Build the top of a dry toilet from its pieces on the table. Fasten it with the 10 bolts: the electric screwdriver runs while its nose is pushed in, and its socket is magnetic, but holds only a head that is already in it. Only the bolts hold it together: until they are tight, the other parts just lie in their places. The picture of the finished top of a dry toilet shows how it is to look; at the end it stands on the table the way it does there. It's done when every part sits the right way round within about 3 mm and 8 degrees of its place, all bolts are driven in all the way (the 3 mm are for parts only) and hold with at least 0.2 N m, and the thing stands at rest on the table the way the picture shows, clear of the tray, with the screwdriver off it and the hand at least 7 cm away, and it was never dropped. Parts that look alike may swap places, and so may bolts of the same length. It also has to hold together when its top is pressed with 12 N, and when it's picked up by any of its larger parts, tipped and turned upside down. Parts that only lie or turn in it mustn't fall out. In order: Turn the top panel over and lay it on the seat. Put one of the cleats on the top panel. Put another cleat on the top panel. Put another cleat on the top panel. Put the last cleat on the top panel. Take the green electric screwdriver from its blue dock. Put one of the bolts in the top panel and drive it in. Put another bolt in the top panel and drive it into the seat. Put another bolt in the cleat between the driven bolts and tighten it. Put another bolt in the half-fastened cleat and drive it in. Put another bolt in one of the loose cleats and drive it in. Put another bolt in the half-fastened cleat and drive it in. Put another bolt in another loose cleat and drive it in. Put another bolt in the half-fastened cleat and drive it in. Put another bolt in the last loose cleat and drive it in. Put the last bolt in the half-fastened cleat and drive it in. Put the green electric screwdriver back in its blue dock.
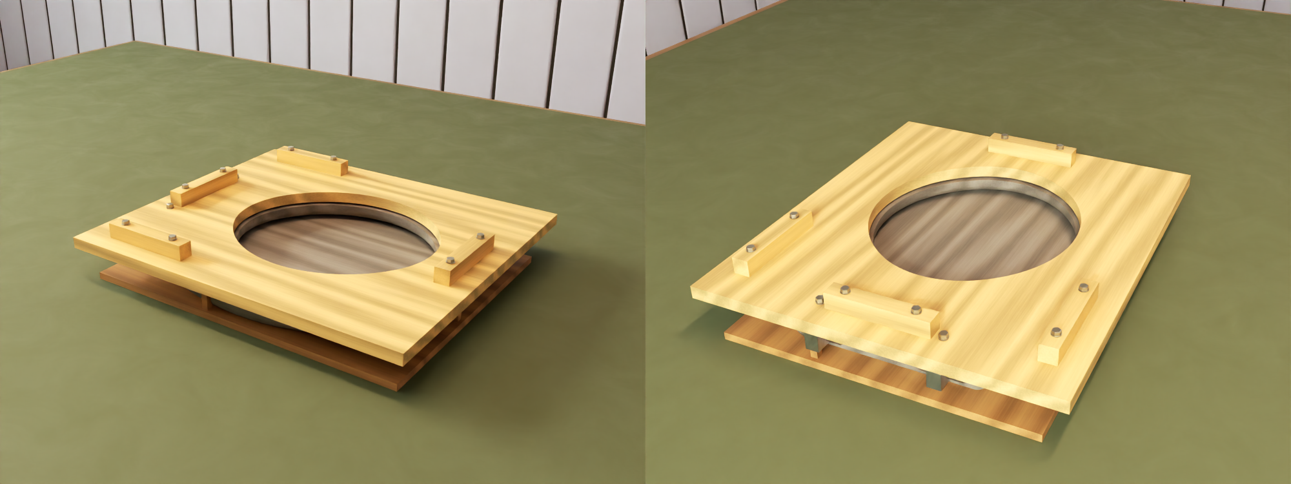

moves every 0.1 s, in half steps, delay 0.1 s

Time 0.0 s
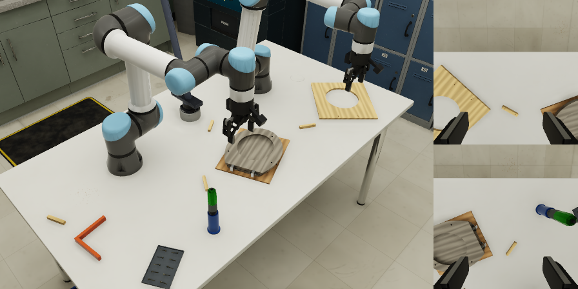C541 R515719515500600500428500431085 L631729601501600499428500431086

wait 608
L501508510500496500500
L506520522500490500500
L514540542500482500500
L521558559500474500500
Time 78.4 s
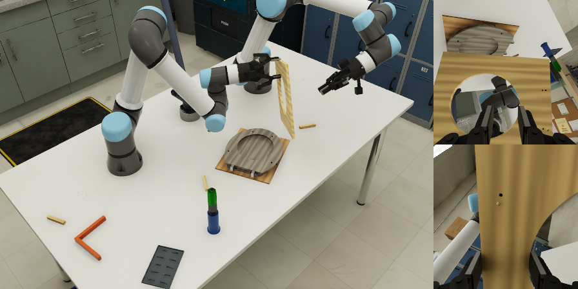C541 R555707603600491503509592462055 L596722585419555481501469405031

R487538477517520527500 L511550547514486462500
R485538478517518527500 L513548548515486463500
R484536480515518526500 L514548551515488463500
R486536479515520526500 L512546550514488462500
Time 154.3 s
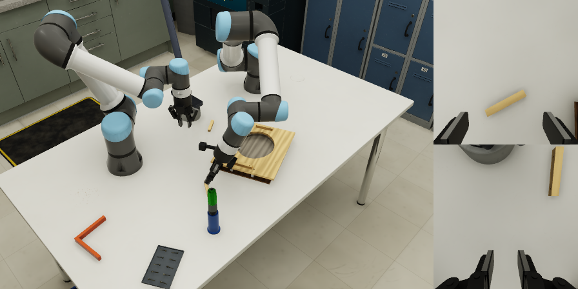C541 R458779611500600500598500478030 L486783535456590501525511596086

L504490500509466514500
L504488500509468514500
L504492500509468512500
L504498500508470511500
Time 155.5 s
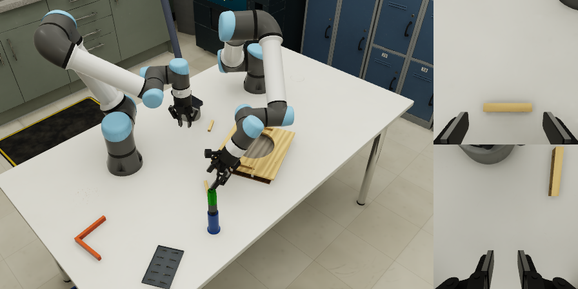C541 R458779611500600500598500478030 L486788534444582488481501598086

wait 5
L498504499
L497512501
L495522502
L491532500500498500500
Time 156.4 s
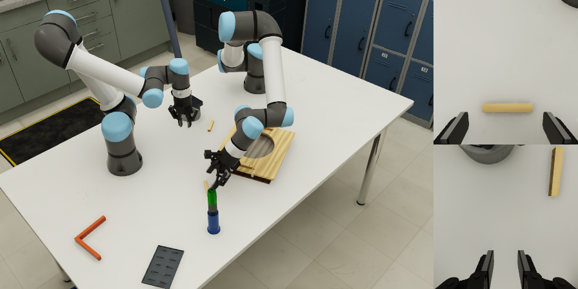C541 R458779611500600500598500478030 L486790534444582488481501598086

L489536499
L491536500
L494530499
L498520499
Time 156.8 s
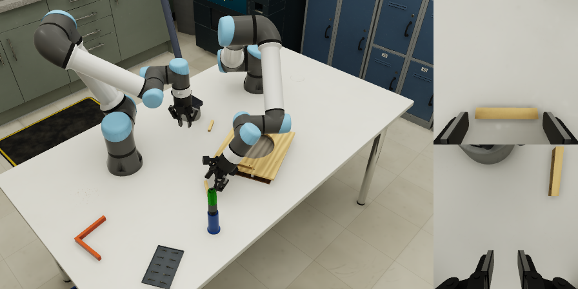C541 R458779611500600500598500478030 L484797534444582488481501598086

L500510500
hold
hold
L500498500500500500480
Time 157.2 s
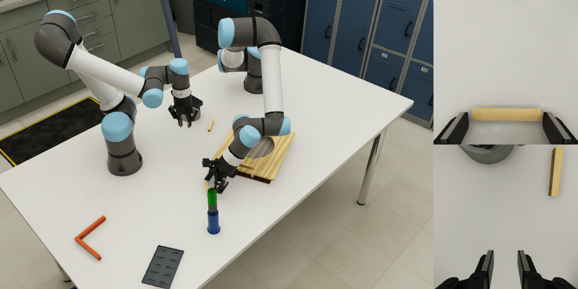C541 R458779611500600500598500478030 L484799534444582488480501598086

hold
L500500500
hold
hold
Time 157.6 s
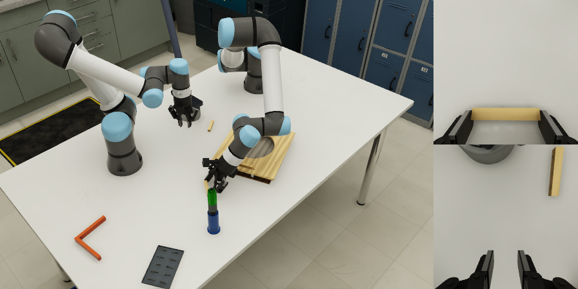C541 R458779611500600500598500478030 L484799534444582488481501598077

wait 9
L498492499
L497478501
L499458502
L502442501501500498500
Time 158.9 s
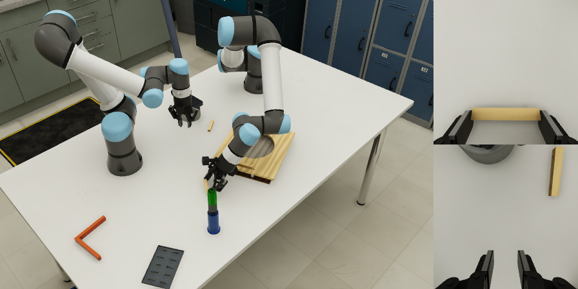C541 R458779611500600500598500478030 L483796534444582488480501598077

L510440503500502491500
L521454507498506483500
L535472512497508476500
L543484514498510470500
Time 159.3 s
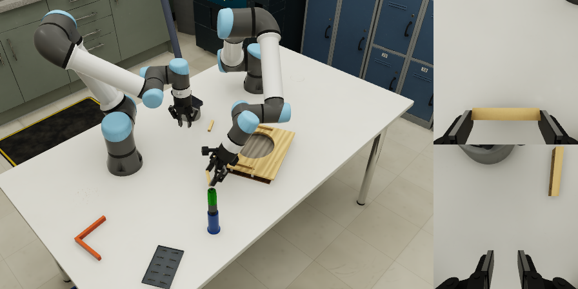C541 R458779611500600500598500478030 L488785536452587488484504599077

L549490515497510464500
L551492516497510464500
L551492516497512464500
L551492516498512462500
